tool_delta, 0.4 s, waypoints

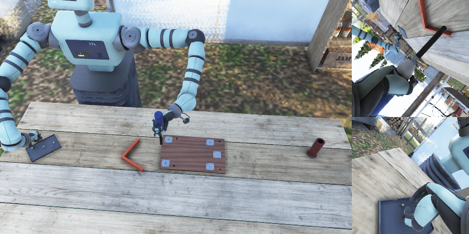R -685 1125 751, 0 100 0, 22 0 98, 5, tips 15 27 90, 15 52 92, 5 36 62. L -76 901 645, -15 7 -99, 98 -11 -16, 0, tips 31 -55 86, 16 -30 60, 5 -28 60. Base. Camera 1905, 0 77 64, 100 0 0

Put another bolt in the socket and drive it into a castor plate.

R507500507500500502501t500499500i500501500m500500500 L474355478547495503500t498492495i501493483m500491488
